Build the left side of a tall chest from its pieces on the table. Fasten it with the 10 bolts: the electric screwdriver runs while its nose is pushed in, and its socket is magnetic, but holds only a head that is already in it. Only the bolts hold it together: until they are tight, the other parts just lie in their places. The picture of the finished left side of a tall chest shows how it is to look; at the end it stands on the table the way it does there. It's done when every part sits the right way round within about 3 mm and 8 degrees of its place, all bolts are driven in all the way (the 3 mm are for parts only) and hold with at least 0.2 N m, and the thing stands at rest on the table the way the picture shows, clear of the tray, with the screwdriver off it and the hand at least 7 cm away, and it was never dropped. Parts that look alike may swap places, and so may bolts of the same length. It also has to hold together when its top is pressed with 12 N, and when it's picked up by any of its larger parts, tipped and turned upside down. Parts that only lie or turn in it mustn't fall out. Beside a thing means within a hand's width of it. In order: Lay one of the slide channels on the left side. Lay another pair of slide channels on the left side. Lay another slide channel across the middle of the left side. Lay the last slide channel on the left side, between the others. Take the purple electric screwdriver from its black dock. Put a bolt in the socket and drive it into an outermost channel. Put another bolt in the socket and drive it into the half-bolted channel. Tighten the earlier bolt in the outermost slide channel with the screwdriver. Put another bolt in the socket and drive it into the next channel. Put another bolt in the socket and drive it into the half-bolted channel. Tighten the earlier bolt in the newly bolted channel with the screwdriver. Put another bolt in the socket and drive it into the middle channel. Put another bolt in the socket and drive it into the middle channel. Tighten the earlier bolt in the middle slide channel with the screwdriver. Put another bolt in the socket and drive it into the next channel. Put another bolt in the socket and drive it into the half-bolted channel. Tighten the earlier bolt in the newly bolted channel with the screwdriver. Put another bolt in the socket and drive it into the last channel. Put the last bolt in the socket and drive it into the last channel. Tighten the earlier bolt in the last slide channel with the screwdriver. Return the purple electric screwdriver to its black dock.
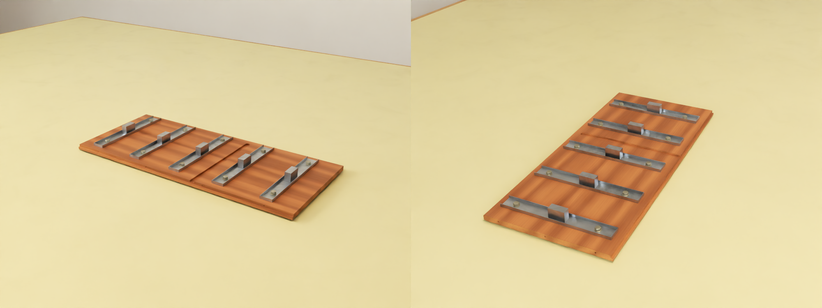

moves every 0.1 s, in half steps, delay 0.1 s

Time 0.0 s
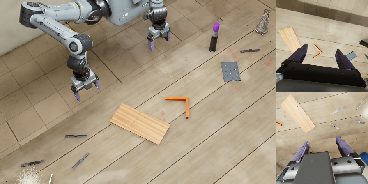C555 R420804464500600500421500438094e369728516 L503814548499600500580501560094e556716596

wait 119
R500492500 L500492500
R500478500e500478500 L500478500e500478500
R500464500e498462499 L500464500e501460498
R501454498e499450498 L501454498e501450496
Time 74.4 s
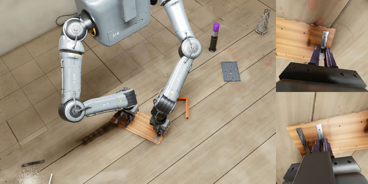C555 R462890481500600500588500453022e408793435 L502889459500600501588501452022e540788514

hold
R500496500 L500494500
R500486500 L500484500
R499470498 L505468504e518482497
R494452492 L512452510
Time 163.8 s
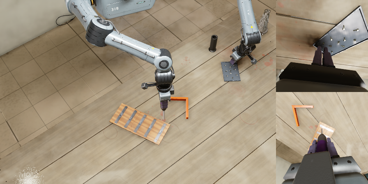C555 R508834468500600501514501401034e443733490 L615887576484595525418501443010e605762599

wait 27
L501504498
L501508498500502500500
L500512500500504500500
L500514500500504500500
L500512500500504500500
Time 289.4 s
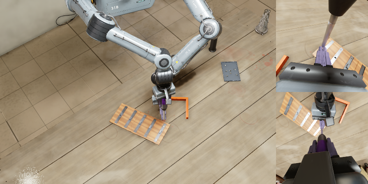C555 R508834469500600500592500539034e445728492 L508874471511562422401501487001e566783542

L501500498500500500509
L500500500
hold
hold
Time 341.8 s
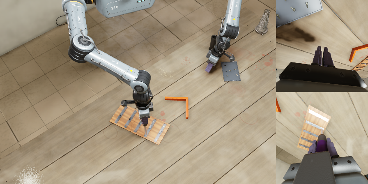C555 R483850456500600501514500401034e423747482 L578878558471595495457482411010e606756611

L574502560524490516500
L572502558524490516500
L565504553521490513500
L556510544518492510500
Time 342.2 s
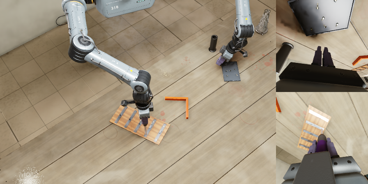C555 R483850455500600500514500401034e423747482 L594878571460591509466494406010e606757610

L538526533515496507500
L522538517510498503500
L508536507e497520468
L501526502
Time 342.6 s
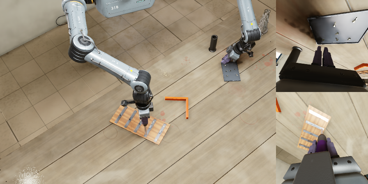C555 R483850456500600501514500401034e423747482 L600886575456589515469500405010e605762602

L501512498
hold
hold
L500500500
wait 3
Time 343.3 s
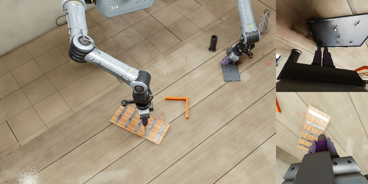C555 R483850456500600501514500401034e423747482 L600887575457589515469500405010e605763601

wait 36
R502502501 L501502498
R502504501 L501504498
R500504500 L498508499
R498502499 L498512501
L498510501
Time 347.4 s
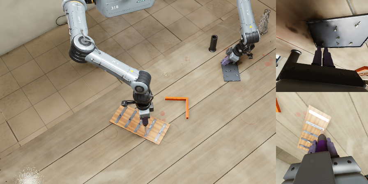C555 R484851456500600501514501401034e423747482 L599888575456589515468500405010e605764600

R501500498 L500506500
hold
R502498499
hold
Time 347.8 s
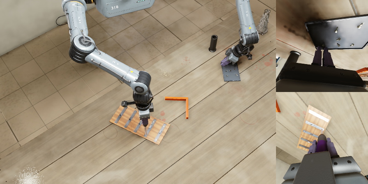C555 R484852456500600501514500401034e423748483 L599889575456589515469500405010e604764600

R500498500
R500500500
hold
hold
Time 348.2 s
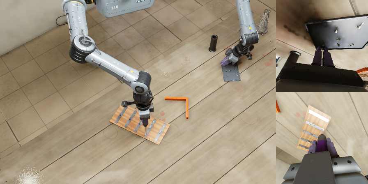C555 R484852456500600501514500401034e423748483 L599889575457589515469500405010e604764600

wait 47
R500500500 L500502500
R500502500 L500504500
R498502499 L498504499
L500504500
R496498499
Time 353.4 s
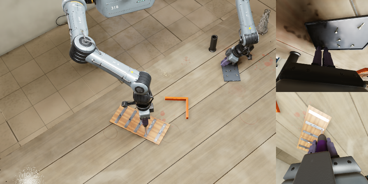C555 R484853456500600501514500401034e423748483 L599890575457589515469500405010e604765600

R499498498 L500502500
hold
hold
hold
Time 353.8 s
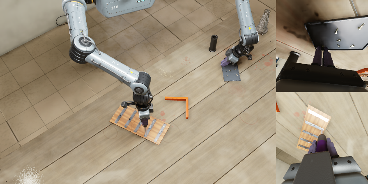C555 R483853455500600501514500401034e423748483 L599890575456589515469500405010e604765600

R502498501
hold
R499500502
hold
R498500499
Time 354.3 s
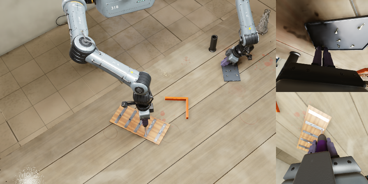C555 R484853456500600501514500401034e423748483 L599890575456589515469500405010e604765600

R499498498 L500502500500500500490
hold
hold
hold
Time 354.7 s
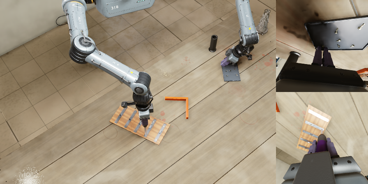C555 R483853456500600501514500401034e423748483 L600890576456589515469500405002e604765600

hold
hold
hold
hold
hold
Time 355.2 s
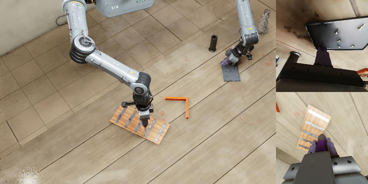C555 R483853456500600501514500401034e423748483 L600890576456589515469500405002e604765600

hold
hold
hold
hold
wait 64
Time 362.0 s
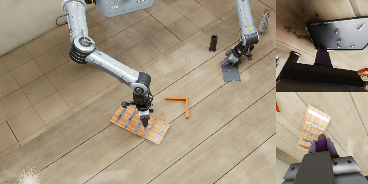C555 R483853456500600501514500401034e423748483 L600890576456589515469500405002e604765600

hold
hold
hold
hold
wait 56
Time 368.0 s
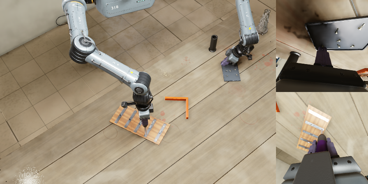C555 R483853456500600501514500401034e423748483 L600890576456589515469500405002e604765600

hold
hold
hold
hold
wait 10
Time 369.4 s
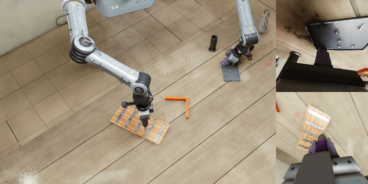C555 R483853456500600501514500401034e423748483 L600890576456589515469500405002e604765600

hold
hold
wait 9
R500492500 L499494498
R500484500 L499484498
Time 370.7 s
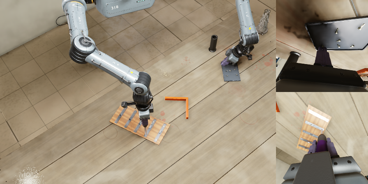C555 R483853456500600501514501401034e423748482 L599890576456589515469500405002e604765600

R501466498 L501466498
R502448499 L501446498
R502436501 L492446491497504503500
R500434500 L481460480493510504500
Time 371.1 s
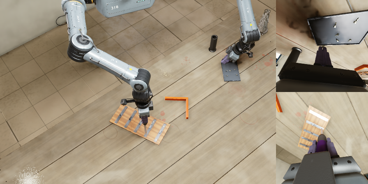C555 R484842456501600500514500401034e421742482 L599880575456589514468499405002e606759605

R498446499 L462478459484518505500
R500464500 L447494442477524508500
R500482500 L435502432473530506500
L430502427471532506500
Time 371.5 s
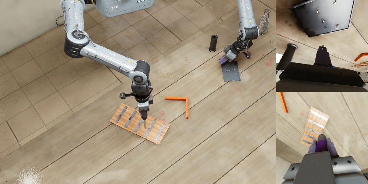C555 R484834456501600500514500401034e419738482 L590877565454588509454485412002e606758604

L428502426469532507500
L430502427469532507500
L430502427469530505500e498510466
L430502427468530503500
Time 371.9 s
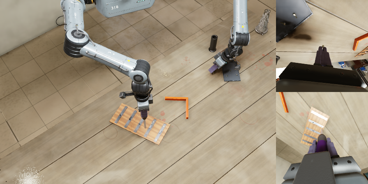C555 R483834456500600501514500401034e419738482 L574878549451587500436464432002e605761598

L431500425468532501500
L431502425468532501500
L429502424466530500500
R500498500 L430502427466530500500
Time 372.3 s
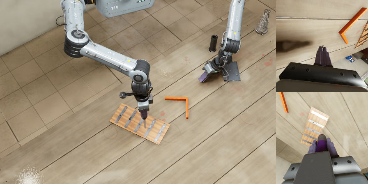C555 R483834456500600500514500401034e419738482 L558878532449585491423450461002e603765589

L432500427467530498500e486516450
L432500427468530496500
L432500427468530496500
L430502427468528496500
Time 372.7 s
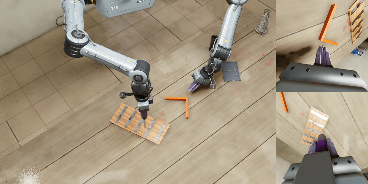C555 R483834456500600501514500401034e419738482 L542878516447583483417445494002e599769577

L431502425466528496500
L430502427464528493500
L432502427465528491500
L432500427467528492500
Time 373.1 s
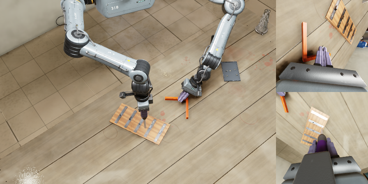C555 R483834456500600501514500401034e419738482 L526879499445579473417451527002e592775566

L433500425467526492500e459514442
L433500425465526491500
L434500428466526490500
L434500428466526488500
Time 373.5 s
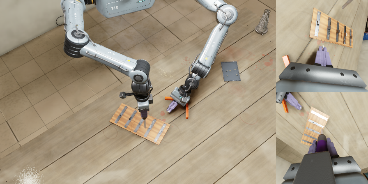C555 R483834456500600501514500401034e419738482 L508879481443574464424470558002e582779553

L434500428466526488500
L436500428466524488500
L445500439472518489500
L457498456480514492500
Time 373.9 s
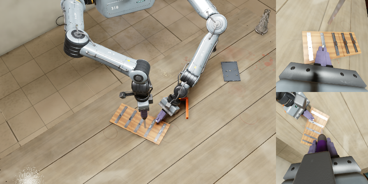C555 R483834456500600500514500401034e419738482 L496879467442570458434491575002e569782543

L467498465485510493500
L468496469491504495500
L472494477497502497500
L478494483
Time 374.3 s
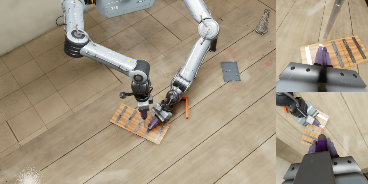C555 R483834456500600501514500401034e419738482 L487878459442568455439501579002e561783538

L487494488
hold
hold
hold
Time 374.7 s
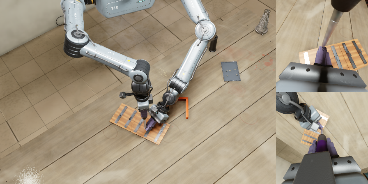C555 R483834456500600501514500401034e419738482 L485877457443568455439501579002e560783537

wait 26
L501498498
L501494498
L500492500
L500494500
